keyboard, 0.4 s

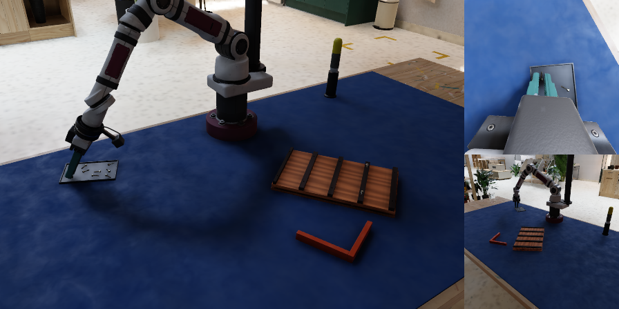R -434 629 919, -47 88 2, 3 0 100, 10. Camera 653, 0 53 85, 100 -1 0

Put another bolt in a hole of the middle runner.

> f6
